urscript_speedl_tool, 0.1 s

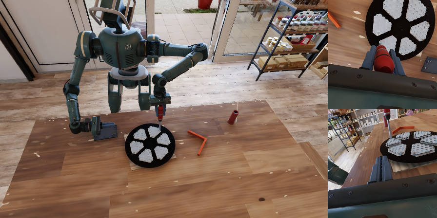R -279 884 634, 97 13 21, 21 0 -98, 2. L 11 779 645, 5 97 -25, -98 0 -21, 30. Base. Camera 983, 3 75 66, 100 -4 0

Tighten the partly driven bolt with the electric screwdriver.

speedl(in_tool([0.000, 0.000, 0.000, 0.00, 0.00, 0.00]), a=5) # right
rq_move(255) # right
speedl(in_tool([-0.007, -0.003, 0.007, 0.00, 0.00, 0.00]), a=5) # left
rq_move(255) # left
set_base([0.000, 0.000, 0.00])
